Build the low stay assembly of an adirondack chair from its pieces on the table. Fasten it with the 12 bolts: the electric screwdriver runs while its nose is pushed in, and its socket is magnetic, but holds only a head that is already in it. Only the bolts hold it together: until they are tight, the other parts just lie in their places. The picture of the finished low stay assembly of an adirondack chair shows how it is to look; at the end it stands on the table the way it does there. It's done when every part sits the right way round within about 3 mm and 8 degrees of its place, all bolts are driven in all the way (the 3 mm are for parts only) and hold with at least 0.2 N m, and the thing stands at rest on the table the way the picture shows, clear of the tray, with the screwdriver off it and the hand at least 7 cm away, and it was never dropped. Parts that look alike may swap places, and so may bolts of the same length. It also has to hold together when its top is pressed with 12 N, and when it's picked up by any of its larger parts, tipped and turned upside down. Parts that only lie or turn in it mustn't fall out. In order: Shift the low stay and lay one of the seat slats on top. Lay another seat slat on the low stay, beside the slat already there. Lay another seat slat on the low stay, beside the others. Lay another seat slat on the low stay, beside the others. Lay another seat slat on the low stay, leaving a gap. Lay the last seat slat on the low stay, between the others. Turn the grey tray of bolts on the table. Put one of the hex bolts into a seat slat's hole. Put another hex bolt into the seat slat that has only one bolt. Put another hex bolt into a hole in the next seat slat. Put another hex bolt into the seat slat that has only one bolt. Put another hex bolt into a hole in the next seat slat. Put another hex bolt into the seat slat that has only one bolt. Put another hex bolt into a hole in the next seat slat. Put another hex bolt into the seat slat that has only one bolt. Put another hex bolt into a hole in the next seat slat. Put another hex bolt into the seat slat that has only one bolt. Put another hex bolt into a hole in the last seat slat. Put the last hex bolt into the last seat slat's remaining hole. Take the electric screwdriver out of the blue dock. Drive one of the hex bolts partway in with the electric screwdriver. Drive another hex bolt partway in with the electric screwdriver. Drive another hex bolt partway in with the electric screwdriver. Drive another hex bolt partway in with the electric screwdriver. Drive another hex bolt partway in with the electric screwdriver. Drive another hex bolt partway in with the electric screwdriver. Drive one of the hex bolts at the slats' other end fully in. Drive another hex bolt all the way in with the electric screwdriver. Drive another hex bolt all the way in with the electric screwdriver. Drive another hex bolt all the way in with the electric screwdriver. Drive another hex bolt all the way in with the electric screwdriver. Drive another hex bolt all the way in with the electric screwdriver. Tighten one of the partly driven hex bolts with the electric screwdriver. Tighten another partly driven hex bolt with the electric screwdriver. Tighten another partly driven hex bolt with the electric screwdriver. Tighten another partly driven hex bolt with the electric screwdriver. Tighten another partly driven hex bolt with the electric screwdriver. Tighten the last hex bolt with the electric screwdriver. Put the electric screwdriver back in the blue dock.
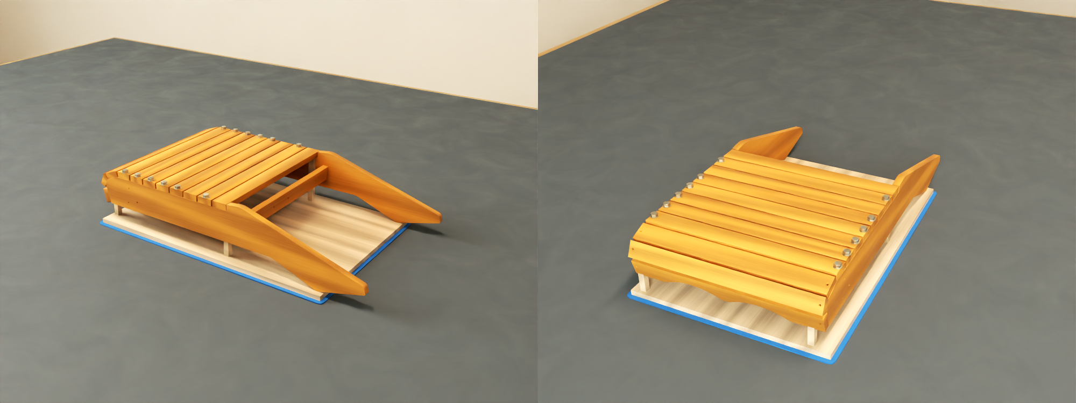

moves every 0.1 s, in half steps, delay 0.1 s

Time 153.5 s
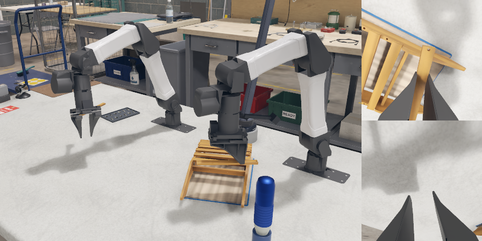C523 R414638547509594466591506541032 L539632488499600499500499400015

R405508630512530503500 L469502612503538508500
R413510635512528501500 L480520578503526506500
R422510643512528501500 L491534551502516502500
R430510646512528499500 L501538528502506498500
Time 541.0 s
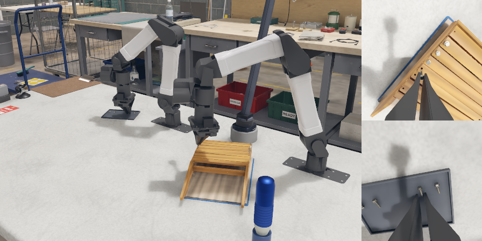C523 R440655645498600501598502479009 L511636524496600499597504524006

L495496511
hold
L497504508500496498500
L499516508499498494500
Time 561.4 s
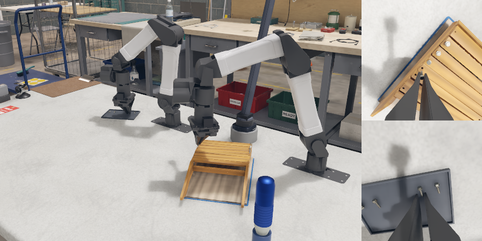C523 R440655645498600501598502479009 L511635524496600500597504524006

L501522506499500492500
L501526506
L500526504
hold
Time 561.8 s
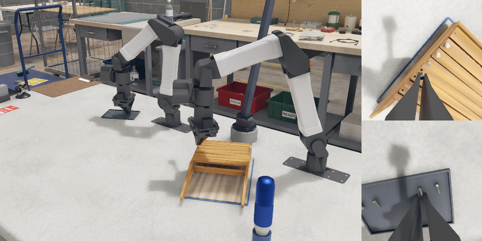C523 R440655645498600501598502479009 L511637525498600500597502523006

L498516504
hold
hold
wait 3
L498510504
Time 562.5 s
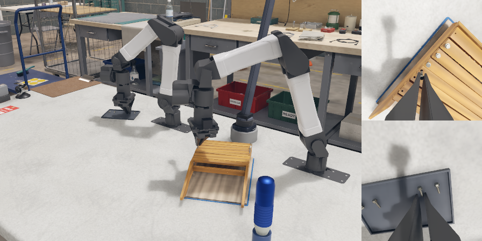C523 R440655645498600501598502479009 L511637525498600499597502523006

L496488502500500504500
L496470498501500510500
L496468498
L496470496
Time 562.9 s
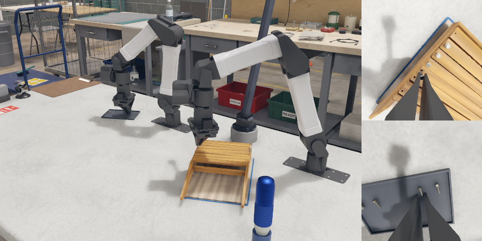C523 R440655645498600501598502479009 L511637525498600500597502524006

L497472492499502510500
L499476488
L499480488
hold
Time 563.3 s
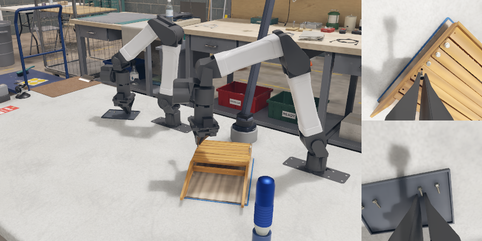C523 R440655645498600501598502479009 L511636524496600500597504524006

hold
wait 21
L498486500500498504500
L495492511500490502500
L496494517500488502500
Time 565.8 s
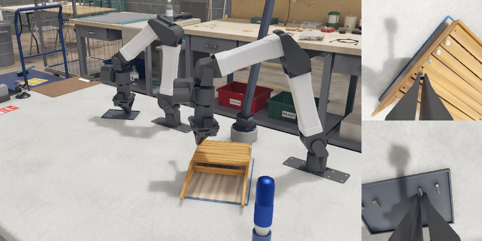C523 R440655645498600501598502478009 L511635523496600500597504523006

L496496517
L495502515500492500500
L499516510500496496500
L501524506499498492500
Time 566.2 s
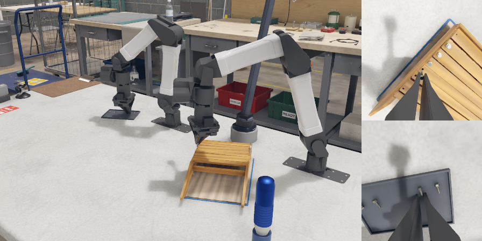C523 R440655645498600501598502479009 L510635525496600500596504527006

L500528504
L500530504499498490500
hold
hold
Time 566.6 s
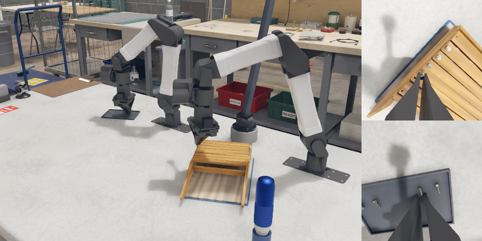C523 R440655645498600501598502478009 L510637525498600500596502527006

hold
hold
hold
hold
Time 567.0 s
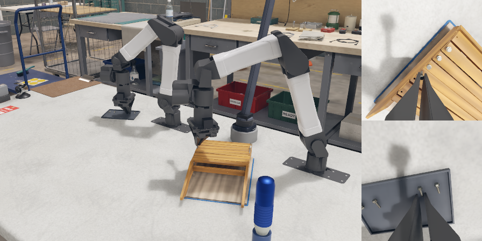C523 R440655645498600501598502478009 L510637525498600500596502528006

hold
L500514502500500496500
L498496502500500502500
L498472500501500510500
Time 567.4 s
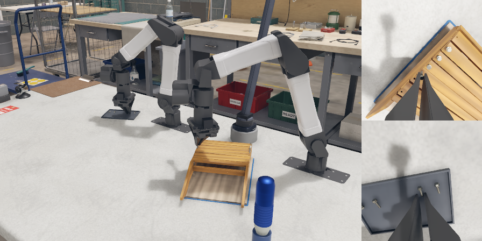C523 R440655645498600501598502478009 L510637525498600500596502528006

L498468498
hold
L497472492499504510500
L501476486499510508500
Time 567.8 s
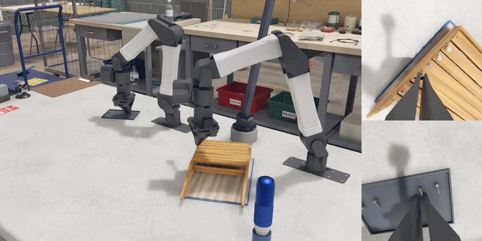C523 R440655645498600501598502478009 L510636525497600500596503528006

L500482484499512506500
hold
hold
hold
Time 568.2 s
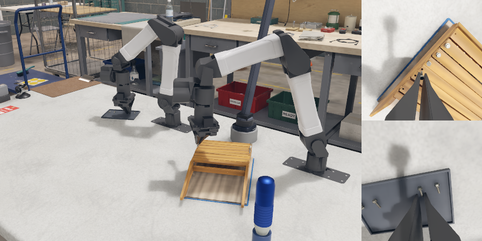C523 R440655645498600501598502478009 L510635524496600500597504525006

L497482494
hold
hold
hold
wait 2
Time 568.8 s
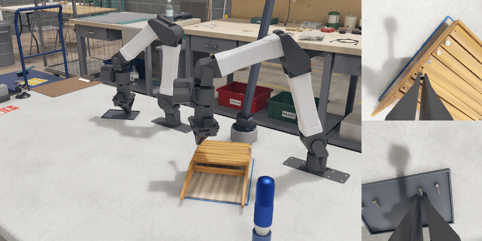C523 R440655645498600501598502478009 L511635523496600500597504523006

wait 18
L496484498500498504500
L495490507500490502500
L493494513500486502500
L493496513
L495502511500490500500
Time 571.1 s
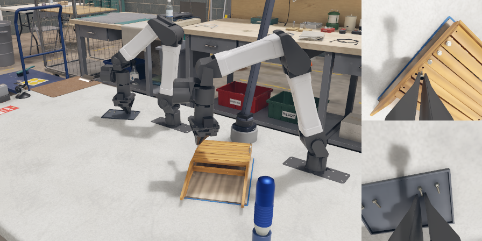C523 R440655645498600501598502478009 L510635524496600500596504527006

L497514508500494496500
L498524504499498492500
L500528504
L500530504501500490500
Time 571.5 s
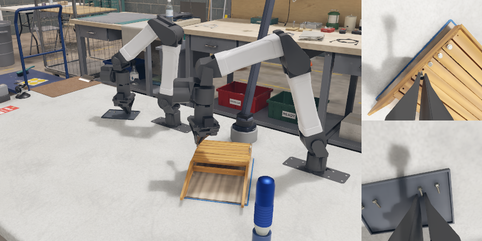C523 R440655645498600501598502478009 L510636525497600500596503528006

hold
hold
hold
hold
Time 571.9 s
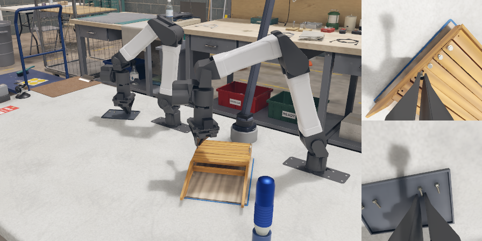C523 R440655645498600501598502478009 L510637525498600500596502528006

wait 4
L498502502500500500500
L498478500501500508500
L498468500499500510500
L498470500
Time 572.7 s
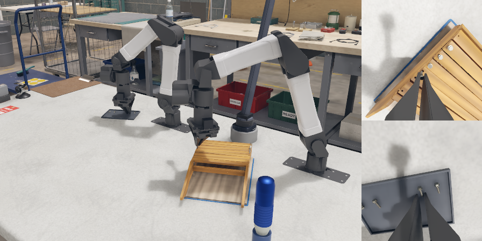C523 R440655645498600501598502478009 L510637525498600500596502528006

L500472496499504510500
L503476490499510508500
L505482487499512506500
hold
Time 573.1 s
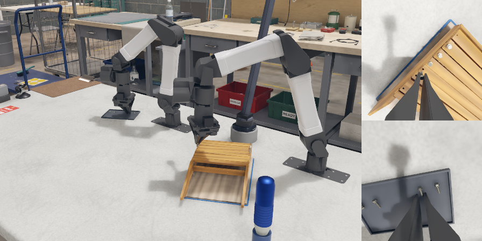C523 R440655645498600501598502478009 L510635524496600500596504527006

hold
hold
hold
hold
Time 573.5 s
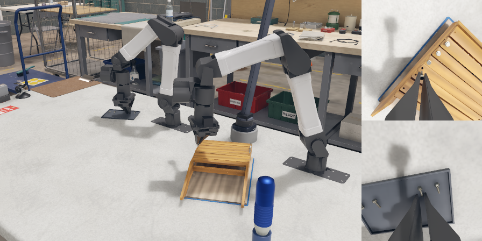C523 R440655645498600501598502478009 L511635524496600500597504524006

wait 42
L497490494500496504500
L498492496500492502500
L496494502
L497492510
L497494512500496502500
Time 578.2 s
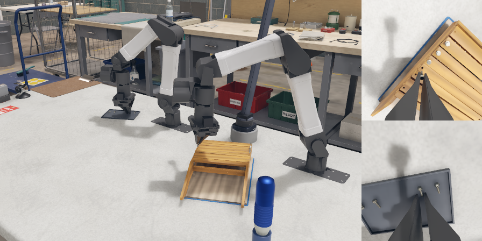C523 R440655645498600501598502478009 L510635524496600500597504525006

L499496512
L499506510500498496500
L501518508499500494500
L501526506499498492500
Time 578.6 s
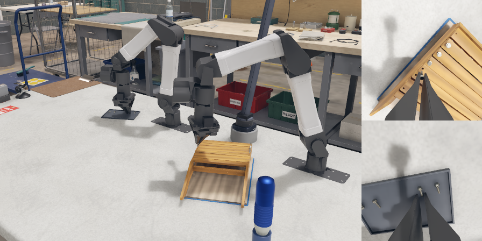C523 R440655645498600501598502478009 L510635525496600500597504526006

L500528504499498490500
L500528504
hold
hold
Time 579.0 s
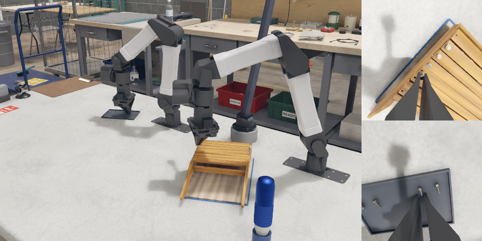C523 R440655645498600501598502478009 L510637525498600500597502526006

L498508504500500496500
hold
hold
hold
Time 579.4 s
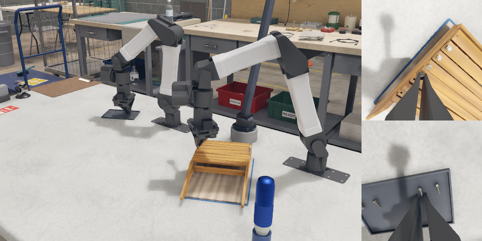C523 R440655645498600501598502478009 L511638525499600500597501526006

hold
hold
hold
hold
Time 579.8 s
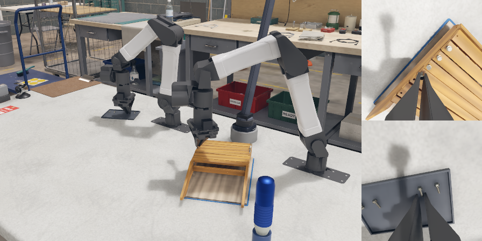C523 R440655645498600501598502478009 L511638525499600500597501526006

hold
hold
hold
hold
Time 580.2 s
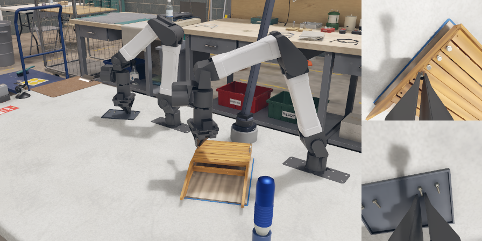C523 R440655645498600501598502478009 L511638525499600500597501526006

hold
hold
hold
hold
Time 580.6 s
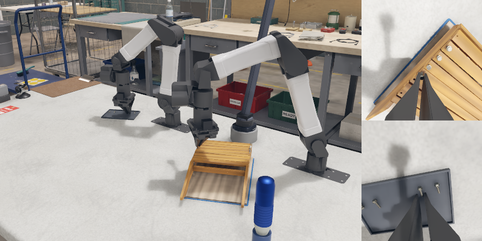C523 R440655645498600501598502478009 L511638525499600500597501526006

hold
hold
hold
hold
